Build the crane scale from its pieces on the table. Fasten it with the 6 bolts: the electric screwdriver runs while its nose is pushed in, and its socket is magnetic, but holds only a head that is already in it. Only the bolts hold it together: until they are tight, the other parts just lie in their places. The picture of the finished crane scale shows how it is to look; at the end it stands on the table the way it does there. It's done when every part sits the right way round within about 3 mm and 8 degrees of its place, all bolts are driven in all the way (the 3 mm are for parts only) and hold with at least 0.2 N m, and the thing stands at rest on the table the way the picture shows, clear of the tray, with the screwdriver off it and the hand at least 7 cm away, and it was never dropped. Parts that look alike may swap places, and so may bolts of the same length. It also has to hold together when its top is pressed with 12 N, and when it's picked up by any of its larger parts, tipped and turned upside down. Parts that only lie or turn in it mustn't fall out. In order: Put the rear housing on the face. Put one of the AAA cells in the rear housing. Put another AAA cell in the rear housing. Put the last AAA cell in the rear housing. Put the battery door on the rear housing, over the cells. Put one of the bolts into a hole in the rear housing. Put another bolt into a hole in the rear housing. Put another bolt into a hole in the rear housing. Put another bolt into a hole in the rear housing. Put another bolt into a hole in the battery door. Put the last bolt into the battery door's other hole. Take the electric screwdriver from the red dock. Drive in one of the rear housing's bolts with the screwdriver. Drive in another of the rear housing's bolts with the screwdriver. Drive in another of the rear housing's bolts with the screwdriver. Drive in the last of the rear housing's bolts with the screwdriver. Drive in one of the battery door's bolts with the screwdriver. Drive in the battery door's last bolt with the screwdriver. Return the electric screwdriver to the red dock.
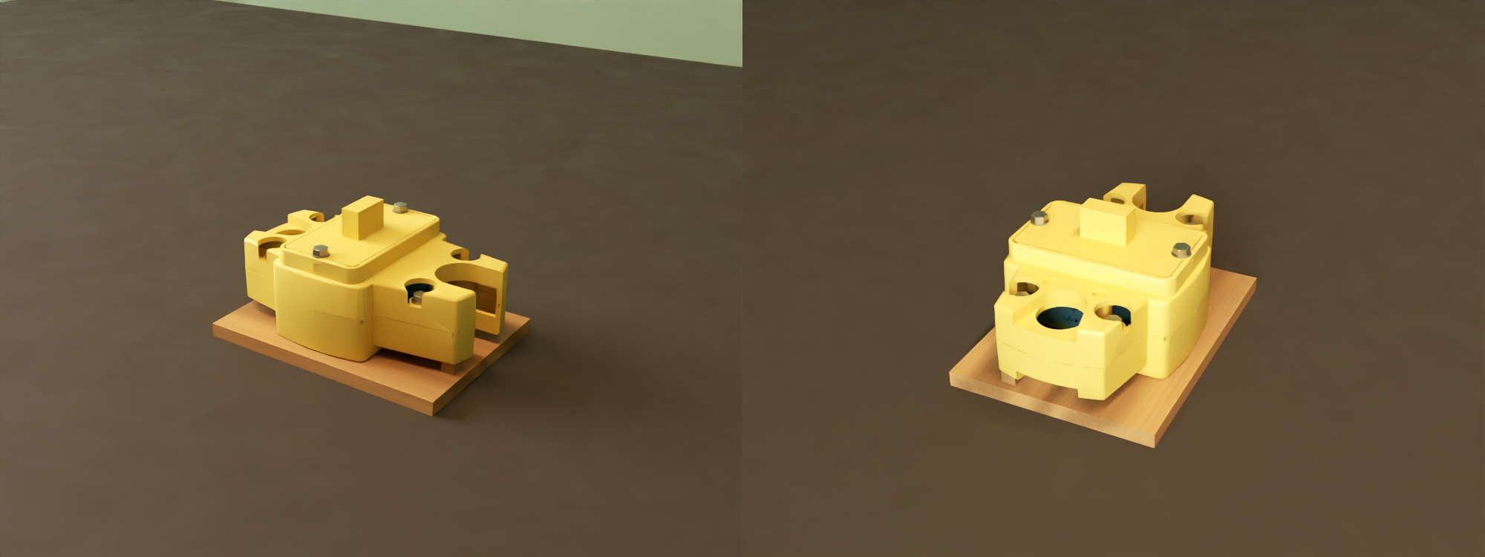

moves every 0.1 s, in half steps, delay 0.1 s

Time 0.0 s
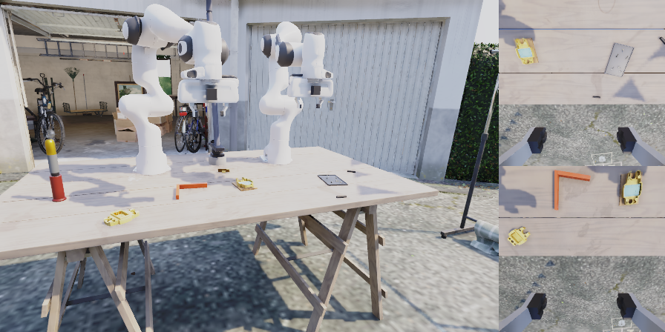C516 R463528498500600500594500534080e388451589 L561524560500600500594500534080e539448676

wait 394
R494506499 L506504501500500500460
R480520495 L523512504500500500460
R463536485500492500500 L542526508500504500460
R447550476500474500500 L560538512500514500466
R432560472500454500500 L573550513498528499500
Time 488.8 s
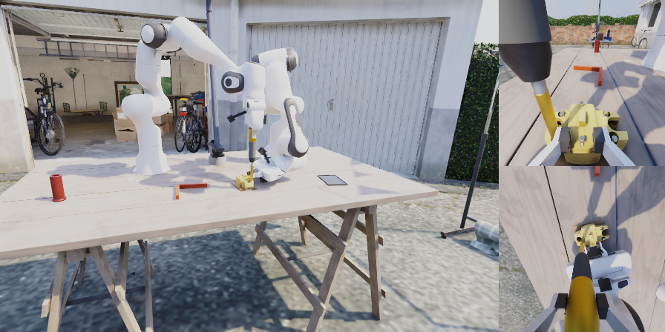C516 R501554549500600501483499598031e402454593 L498599557410516458458500591024e525476608

R501504498
hold
R497506501
R499508502
hold
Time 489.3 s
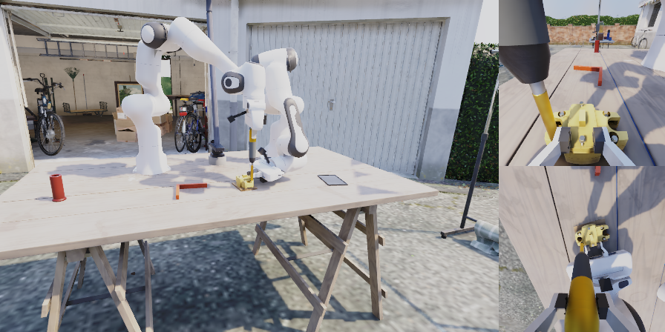C516 R501555549500600501483499598031e402454593 L498599557410516458458500591024e525476608

R500508500
hold
hold
hold
hold
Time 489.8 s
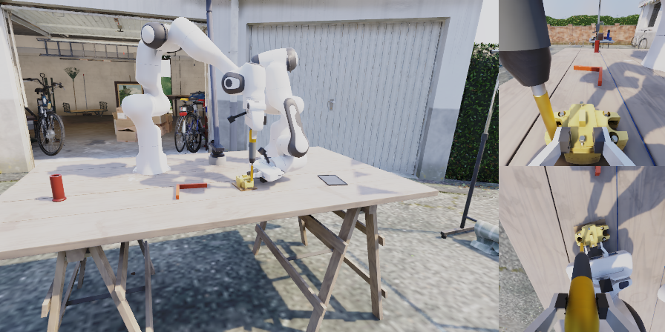C516 R501555549499600501483499598031e403454593 L498599557410516458458500591024e525476608

hold
hold
hold
hold
hold
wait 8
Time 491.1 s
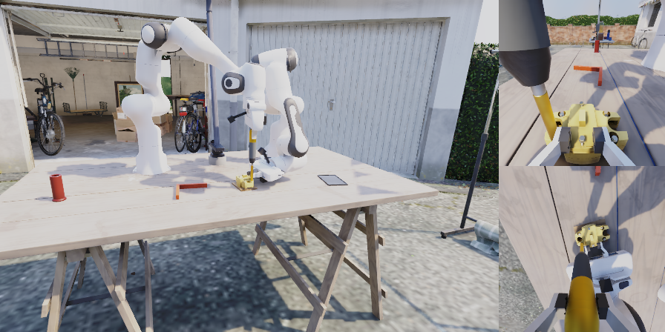C516 R501555549499600501483499598031e403454593 L498599557410516458458500591024e525476608

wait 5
R497504501
R497502501
R495498502
hold
R497502503
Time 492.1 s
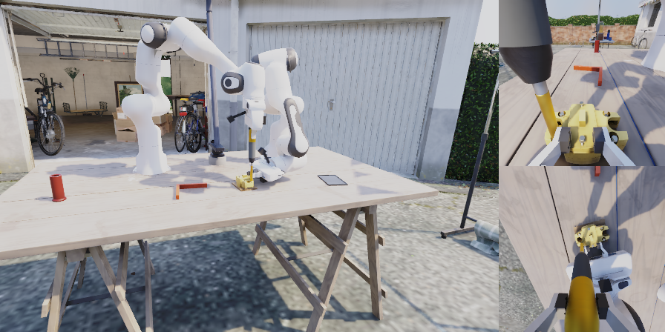C516 R501555549500600501483499598031e402454593 L498599557410516458458500591024e525476608

hold
R500502500
hold
R501502498
hold
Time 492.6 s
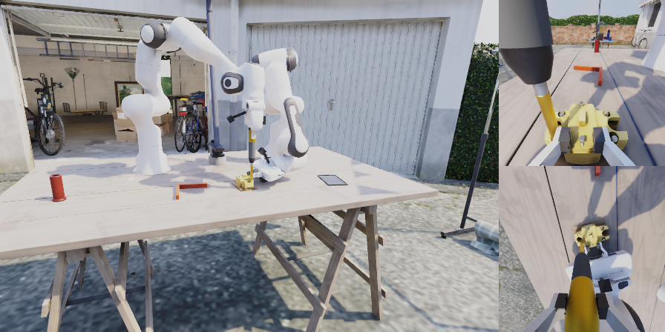C516 R501555549500600501483499598031e402454593 L498599557410516458458500591024e525476608

R500502500
hold
hold
hold
hold
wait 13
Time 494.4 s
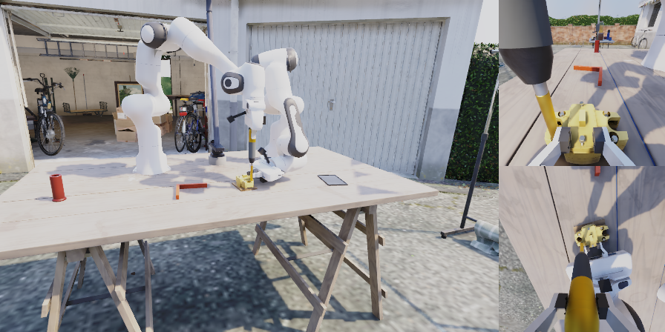C516 R501555549500600501483499598031e402454593 L498599557410516458458500591024e525476608

hold
hold
hold
hold
hold
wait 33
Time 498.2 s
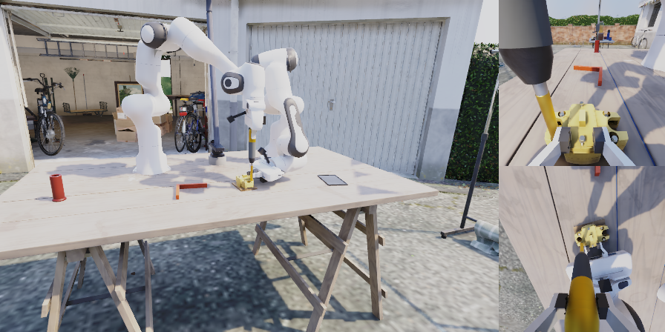C516 R501555549500600501483499598031e402454593 L498599557410516458458500591024e525476608

hold
R500504500
R500506500
R500506500
R500506500
R501508498
hold
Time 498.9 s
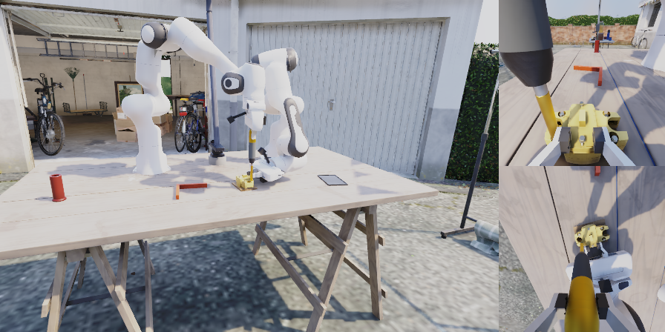C516 R501556549500600501482499598031e403454593 L498599557410516458458500591024e525476608

hold
R497506501
R499508502
hold
hold
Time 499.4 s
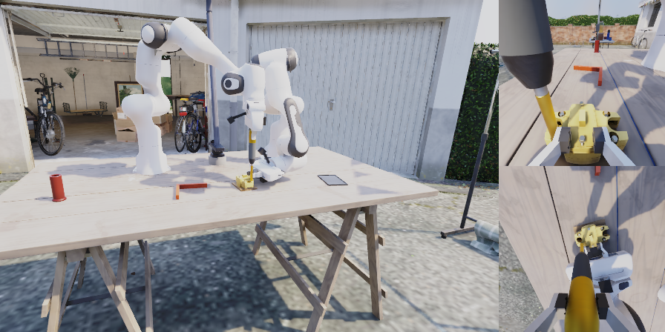C516 R501556549499600501483499598031e403454593 L498599557410516458458500591024e525476608

hold
hold
hold
hold
hold
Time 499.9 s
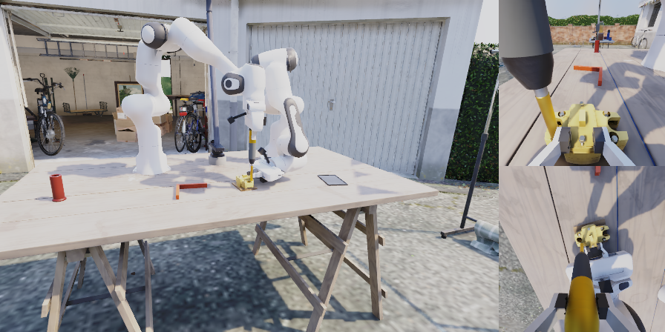C516 R501556549499600501483499598031e403454593 L498599557410516458458500591024e525476608

hold
R498508499
hold
hold
hold
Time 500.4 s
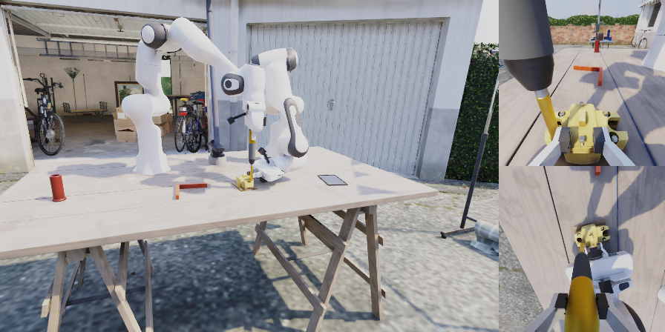C516 R501556549500600501483499598031e403454593 L498599557410516458458500591024e525476608

hold
hold
hold
R498508499
hold
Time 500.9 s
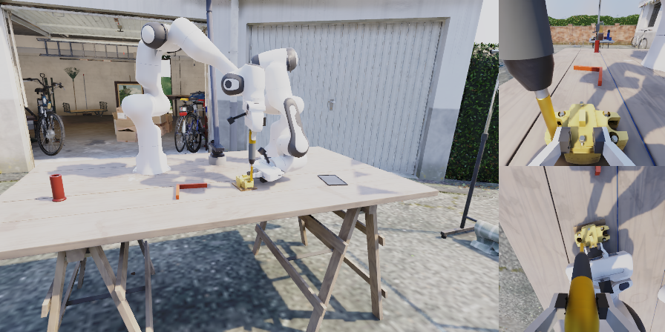C516 R501556549500600501482499598031e403454593 L498599557410516458458500591024e525476608

hold
R500506500
R500508500
hold
hold
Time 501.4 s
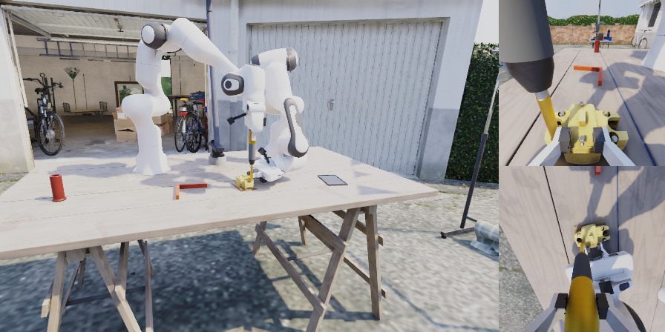C516 R501557549500600501483499598031e403454592 L498599557410516458458500591024e525476608

hold
R500508500
hold
hold
hold
